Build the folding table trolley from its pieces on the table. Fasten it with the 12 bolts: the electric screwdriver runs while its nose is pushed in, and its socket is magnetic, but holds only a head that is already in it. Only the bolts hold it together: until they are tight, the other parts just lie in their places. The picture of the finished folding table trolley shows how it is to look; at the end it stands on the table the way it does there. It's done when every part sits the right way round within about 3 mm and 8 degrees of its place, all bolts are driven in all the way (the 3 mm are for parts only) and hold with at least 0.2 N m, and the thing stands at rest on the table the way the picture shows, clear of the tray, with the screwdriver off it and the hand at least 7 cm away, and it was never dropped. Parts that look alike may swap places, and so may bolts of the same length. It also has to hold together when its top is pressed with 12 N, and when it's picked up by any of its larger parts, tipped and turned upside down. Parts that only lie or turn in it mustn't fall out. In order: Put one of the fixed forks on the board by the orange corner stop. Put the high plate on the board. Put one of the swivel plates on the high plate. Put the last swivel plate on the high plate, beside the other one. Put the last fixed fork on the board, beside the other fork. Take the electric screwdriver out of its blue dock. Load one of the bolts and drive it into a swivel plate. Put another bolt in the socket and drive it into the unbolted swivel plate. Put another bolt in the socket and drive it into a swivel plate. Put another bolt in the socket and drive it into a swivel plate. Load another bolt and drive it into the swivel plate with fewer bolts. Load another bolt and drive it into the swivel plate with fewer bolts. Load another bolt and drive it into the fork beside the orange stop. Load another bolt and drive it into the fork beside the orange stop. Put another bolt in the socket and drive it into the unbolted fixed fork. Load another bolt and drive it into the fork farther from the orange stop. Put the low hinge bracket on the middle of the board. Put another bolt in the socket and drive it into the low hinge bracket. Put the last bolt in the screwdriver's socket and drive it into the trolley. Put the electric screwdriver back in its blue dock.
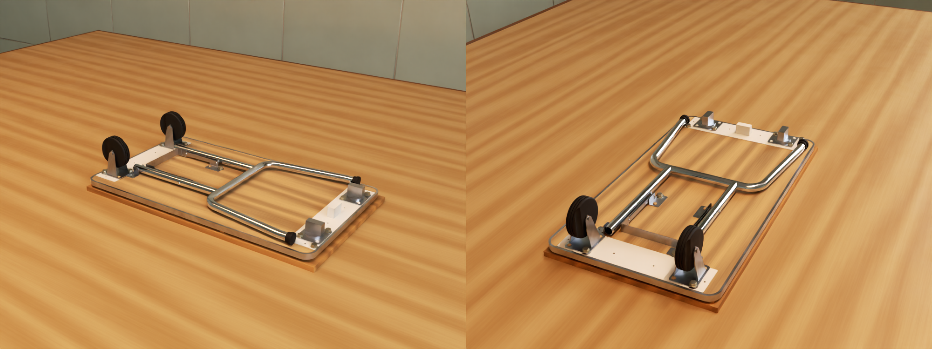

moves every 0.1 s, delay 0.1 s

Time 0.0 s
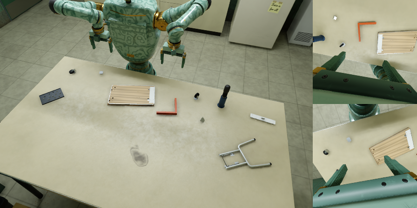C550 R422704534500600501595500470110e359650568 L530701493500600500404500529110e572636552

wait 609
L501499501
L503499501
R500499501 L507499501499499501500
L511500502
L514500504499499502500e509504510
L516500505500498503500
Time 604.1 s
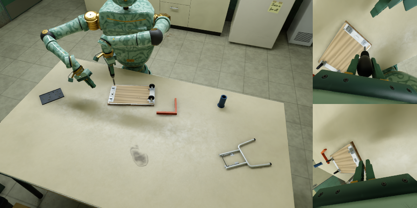C550 R403756503550585483419553526008e327700565 L433735519501600500453500588034e505671519

R483501500509515501500
R482501500509515501500
R482502500509515501500e497494504
R482502500509515501500
R482501501509515501500
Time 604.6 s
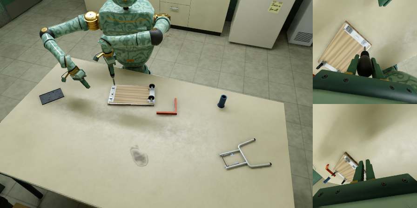C550 R393757503544588485431545557008e326698568 L433735519501600500453500588034e505671519

R482500501509516501500
R482500501508516501500
R482501500508516501500
R483501500508515501500
R483501501508515501500
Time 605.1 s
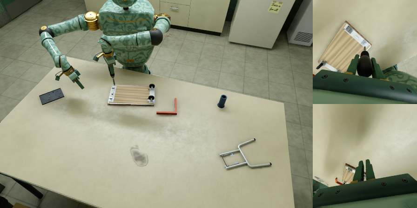C550 R383758503539591487451532581008e324697571 L433735519501600500453500588034e505671519

R482501501508516502500
R482501501507516502500
R482501501507517502500
R483501501507517501500
R483501500507516501500
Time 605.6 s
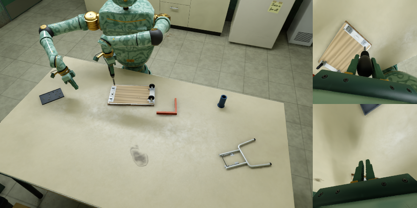C550 R374759503533594489478519596008e323696573 L433735519501600500453500588034e505671519

R482501498507516502500
R482501499507517502500
R483501500506517502500
R482501500505517502500
R481501500505517502500
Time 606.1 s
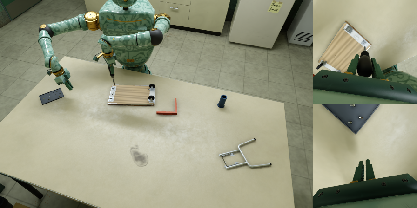C550 R364760502527596492508506599008e323696574 L433735519501600500453500588034e505671519

R481502501506516502500
R482502501506516502500
R483501501505517502500
R484501502504517503500
R483501502505517503500
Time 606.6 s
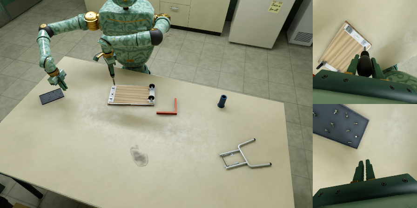C550 R354761502521598494539498592008e323696575 L433735519501600500453500588034e505671519

R483501500505517502500
R482501499504517502500
R482501499504517503500
R483501500504518503500
R483501501503518503500
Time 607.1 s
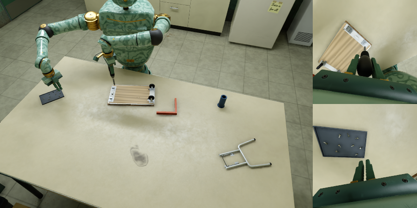C550 R344762501515599496567493574008e323696575 L433735519501600500453500588034e505671519

R483502502503517503500e499496501
R483501502503517503500
R483500501503517503500
R482500502502517503500
R482501502502518503500
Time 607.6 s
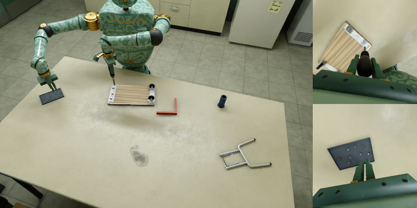C550 R335763501509600498587493548008e323695575 L433735519501600500453500588034e505671518

R482501501502518503500
R483501499502517503500
R483501498502517503500
R485502499502515503500
R487505500501513503500
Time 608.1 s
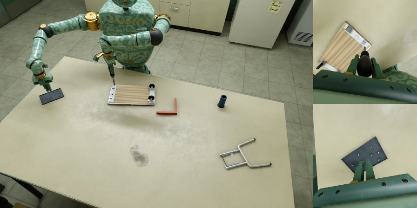C550 R325764501503600500599497517008e323695574 L433735519501600500453500588034e505671518

R491509501500510502500
R494511501500506501500
R497510501
R500507501
R501503501
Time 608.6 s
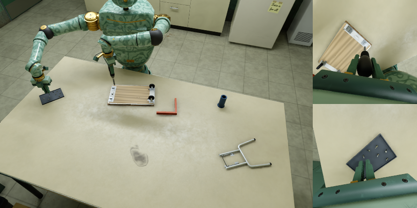C550 R321769501501600501600499504008e323697573 L433735519501600500453500588034e505671518

R500500500500500500500
hold
hold
R501499501
hold
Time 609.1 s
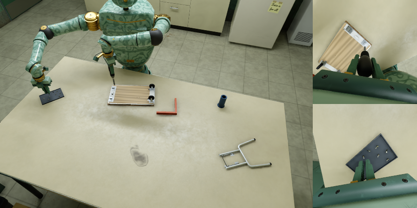C550 R321769501501600501600499504008e324697572 L433735519501600500453500588034e505671518

hold
hold
hold
hold
hold
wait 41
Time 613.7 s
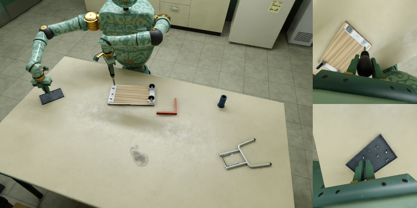C550 R321769501501600501600499504008e323697573 L433735519501600500453500588034e505671518

hold
hold
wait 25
R500500500
R500502500500501500500 L500500501
R500504501500502501500 L500502501
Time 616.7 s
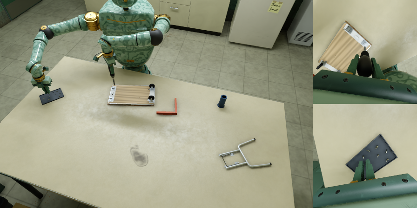C550 R321769501501600501600499504008e323697573 L433735519501600500453500588034e505671518

R499506501500502501500 L500506502
R499507501500502500500 L500509502
R500507500500502500500 L500508501
R500506500500502500500 L500504500
R500505501 L501502500
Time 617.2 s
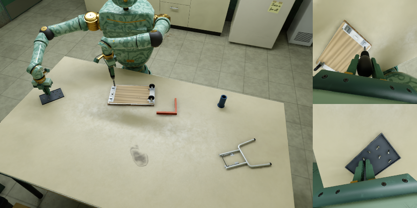C550 R321773501500600501600500501008e324698572 L433739519501600500453500588034e505673518

R501505501 L500501500
R501504500 L500500499
R500502500500500500497 L500499499
L501499499
L502499501
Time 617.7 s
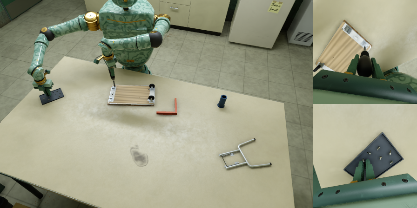C550 R321776501500600501600500500006e324699571 L433740519501600501453500588034e505674518

L501499502
L500499503
L498499502
L498498500
L500498499
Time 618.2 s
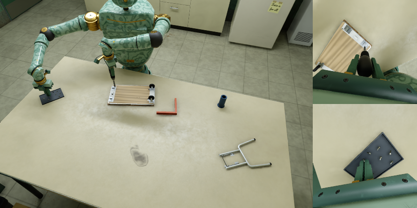C550 R321776501500600501600500500002e324699571 L433740519501600500453501588034e505674518

L501499499500500501500
L501500500
L500500501
hold
hold
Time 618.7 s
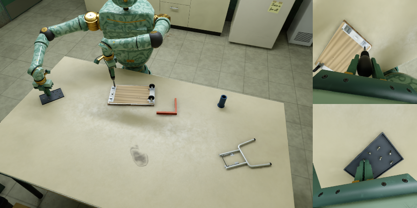C550 R321776501500600501600500500002e324699571 L433740519501600500453500588034e505674518

L500499501
hold
hold
hold
hold
hold
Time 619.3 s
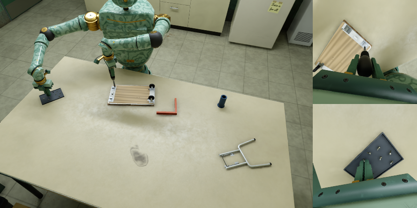C550 R321776501500600501600500500002e324699571 L433741519501600500453500588034e505674518

hold
hold
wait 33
R500497500 L500499500
R501494500 L500500500
R502489500499499500500
